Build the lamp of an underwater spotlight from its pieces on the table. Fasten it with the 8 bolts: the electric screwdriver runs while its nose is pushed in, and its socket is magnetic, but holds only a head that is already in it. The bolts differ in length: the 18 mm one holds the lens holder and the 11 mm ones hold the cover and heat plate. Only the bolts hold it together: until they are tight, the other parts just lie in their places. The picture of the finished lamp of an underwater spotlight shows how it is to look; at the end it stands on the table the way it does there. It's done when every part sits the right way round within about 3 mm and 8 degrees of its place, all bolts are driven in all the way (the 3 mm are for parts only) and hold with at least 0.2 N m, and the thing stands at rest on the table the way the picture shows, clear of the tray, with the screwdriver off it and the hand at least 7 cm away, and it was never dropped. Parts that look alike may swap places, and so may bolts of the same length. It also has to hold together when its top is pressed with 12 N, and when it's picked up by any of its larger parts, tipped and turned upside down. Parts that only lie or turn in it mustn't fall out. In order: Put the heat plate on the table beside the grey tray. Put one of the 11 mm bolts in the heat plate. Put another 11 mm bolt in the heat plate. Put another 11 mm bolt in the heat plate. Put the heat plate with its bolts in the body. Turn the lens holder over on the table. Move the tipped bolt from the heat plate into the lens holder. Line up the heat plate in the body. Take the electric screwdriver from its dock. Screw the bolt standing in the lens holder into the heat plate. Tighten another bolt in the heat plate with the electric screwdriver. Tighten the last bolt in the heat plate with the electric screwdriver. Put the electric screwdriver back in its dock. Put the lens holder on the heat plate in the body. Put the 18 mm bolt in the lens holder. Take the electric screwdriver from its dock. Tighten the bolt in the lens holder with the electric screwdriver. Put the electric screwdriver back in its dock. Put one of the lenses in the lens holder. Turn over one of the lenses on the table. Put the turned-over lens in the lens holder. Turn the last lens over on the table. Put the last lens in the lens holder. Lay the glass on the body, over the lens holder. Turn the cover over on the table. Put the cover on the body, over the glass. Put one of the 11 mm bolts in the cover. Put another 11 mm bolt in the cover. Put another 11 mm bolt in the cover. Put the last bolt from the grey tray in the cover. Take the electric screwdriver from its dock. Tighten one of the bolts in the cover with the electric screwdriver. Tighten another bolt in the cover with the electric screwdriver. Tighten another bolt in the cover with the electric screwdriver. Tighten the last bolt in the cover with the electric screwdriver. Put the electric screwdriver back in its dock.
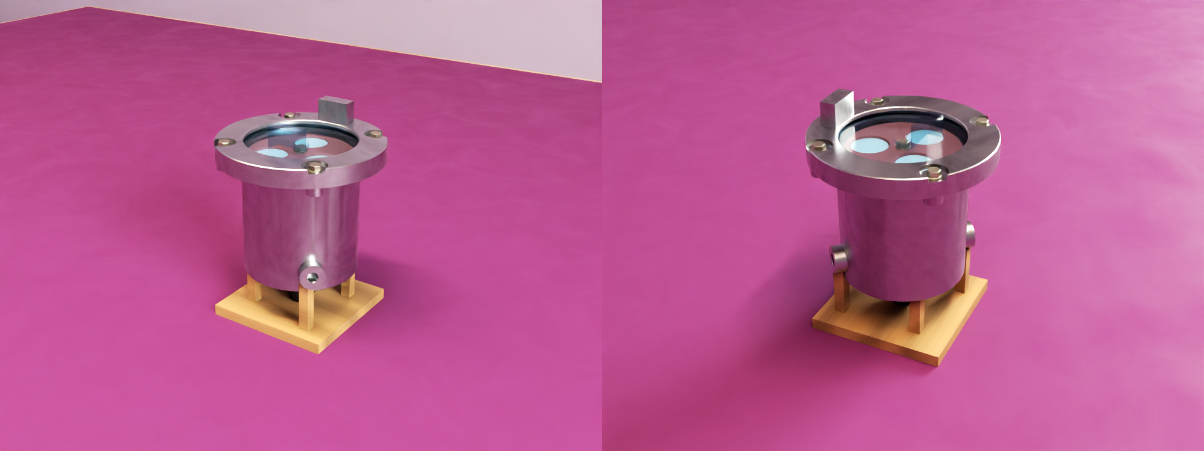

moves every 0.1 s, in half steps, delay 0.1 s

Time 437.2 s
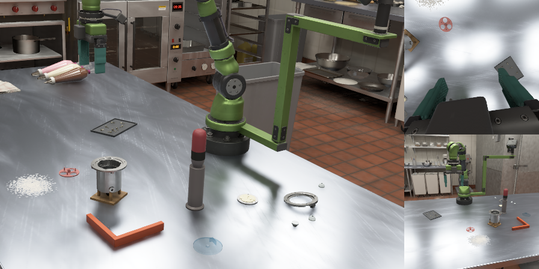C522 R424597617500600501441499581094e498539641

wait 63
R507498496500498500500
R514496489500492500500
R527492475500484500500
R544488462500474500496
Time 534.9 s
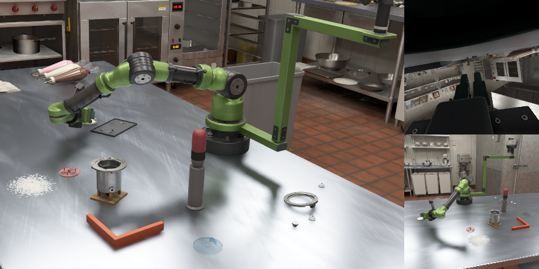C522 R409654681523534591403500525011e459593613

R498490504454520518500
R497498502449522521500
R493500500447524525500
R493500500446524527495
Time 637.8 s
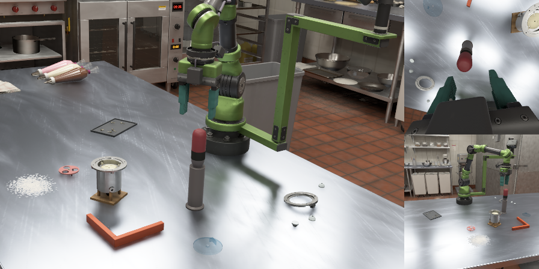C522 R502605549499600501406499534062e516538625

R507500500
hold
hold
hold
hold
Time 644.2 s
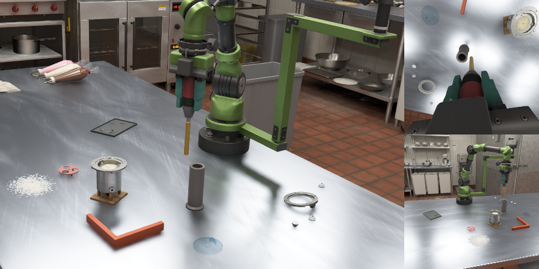C522 R493599549499600500409499541036e515539624

R411498536500520500500
R411500536500518500500
R412506537500518500500
R413514539501520502500
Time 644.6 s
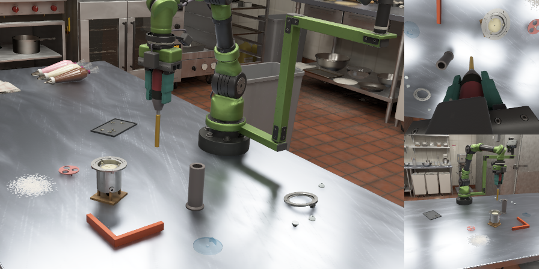C522 R474599557499600500415500553036e511538626

R413518539501520502500
R411518538500518500500
R411518538500518500500
R412520537500520500500
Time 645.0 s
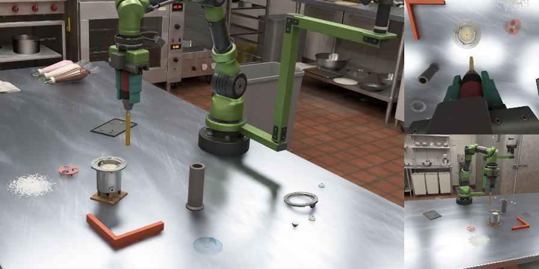C522 R454603566499600500424500565036e505540625

R414522536501520502500
R415524534499518503500
R415528534498518501500
R417534534500518500500
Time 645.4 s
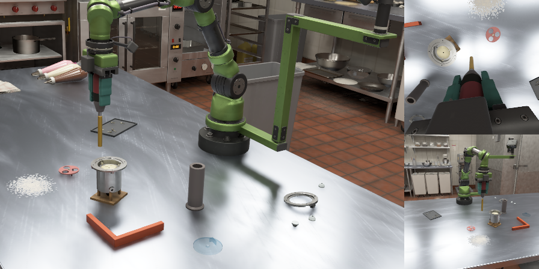C522 R433610574499600500436499577036e493545623

R423536533500518500500
R430538531500516500500
R439538527501514502500
R455534519499510503500
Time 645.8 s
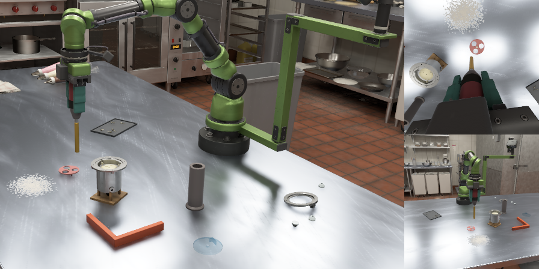C522 R417619581499600501446499584036e483552621

R474524512498506501500
R487516506
R496508500
hold
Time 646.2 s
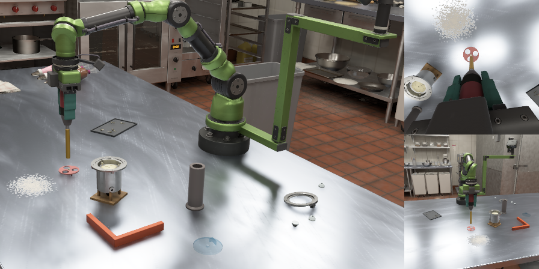C522 R413623583499600500448499586036e481554621

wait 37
R500500500
R500506500
R500514500
R502522499
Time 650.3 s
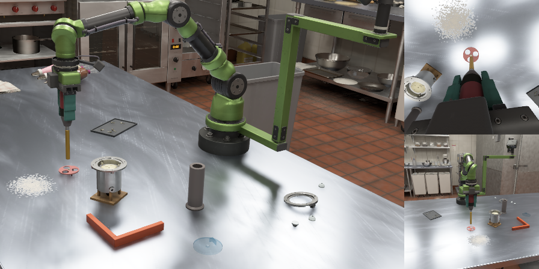C522 R413624583499600500448499586036e481554620

R502526499
R500522500
R500516500
R503510501
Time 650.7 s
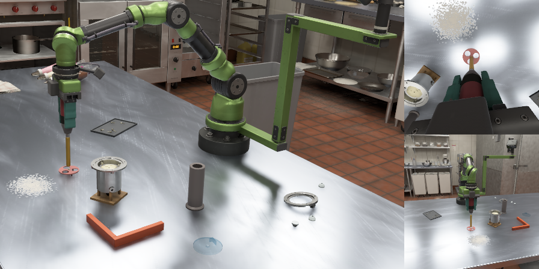C522 R413629583499600500448499586036e480555620

R503508501
R500504500
R500504500
R500506500
hold
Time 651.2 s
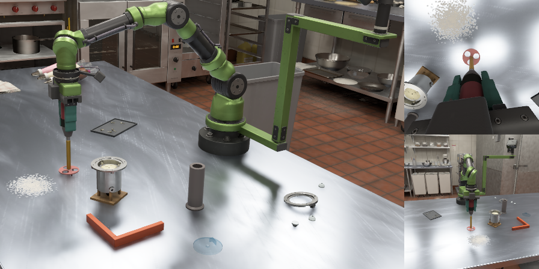C522 R414631583499600500448499586036e480555620

R500506500
hold
hold
hold
hold
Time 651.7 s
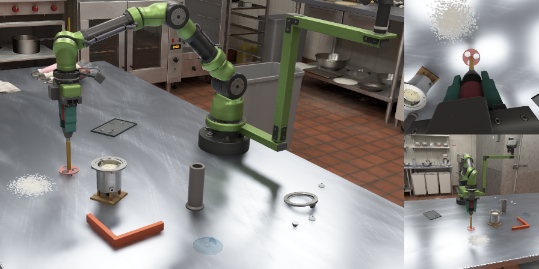C522 R414632583499600500448499586036e480556620

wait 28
R500500500
R500498500
R500494500
R499490498
R499486498
R500486500
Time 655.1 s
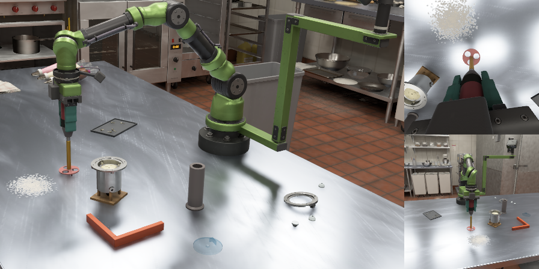C522 R414630582499600500448499586036e480555620

R500486500
R500484500
R500476500
R499472498
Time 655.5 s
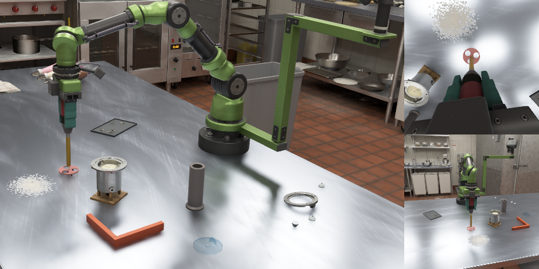C522 R414628582499600500448499586036e480555620

R499474498
R500482500
R500490500
hold
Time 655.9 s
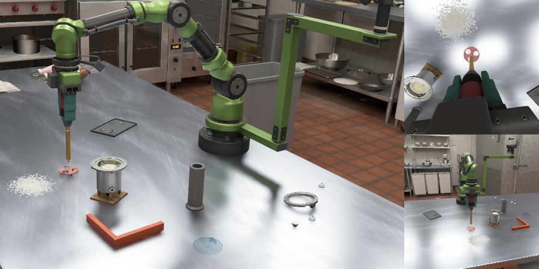C522 R414623582499600500448499586036e481554620

hold
R500498500
hold
hold
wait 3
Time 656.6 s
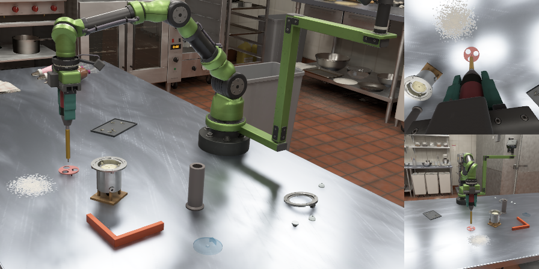C522 R414623582499600500448499586036e481554620

hold
hold
hold
hold
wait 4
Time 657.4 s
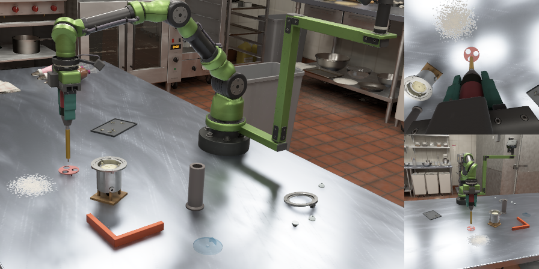C522 R414623582499600500448499586036e481554620

hold
hold
hold
hold
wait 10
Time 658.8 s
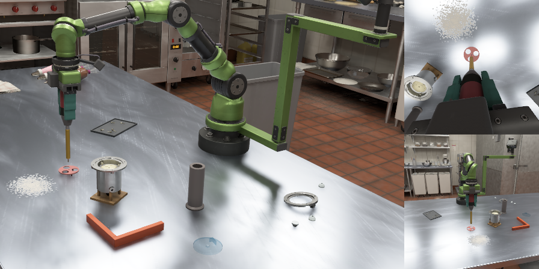C522 R414623582499600500448499586036e481554620

hold
hold
hold
hold
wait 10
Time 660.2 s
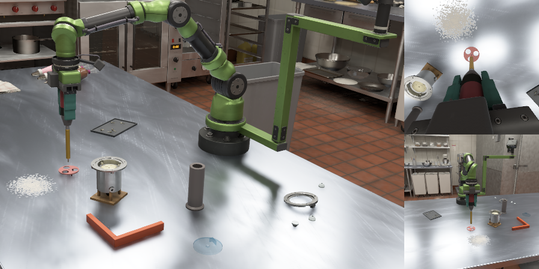C522 R414623582499600500448499586036e481554620

R506490494
R511482488500498500500
R521468477500492500500
R529456467500490500500
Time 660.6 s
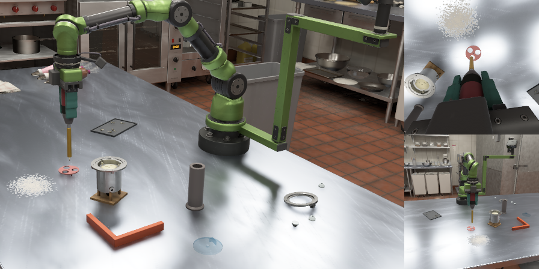C522 R415620580499600500447499585036e482554620

R539448453500488500500
R546444446502484499500
R552448440500484500500
R554458437500484500500
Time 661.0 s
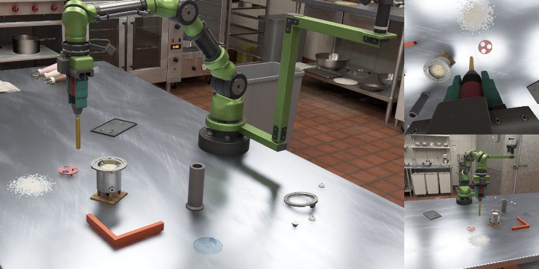C522 R424609570499600501438499579036e486552618

R555466434500482500500
R554472432500482500500
R553482435500482500500
R550494441500482500500
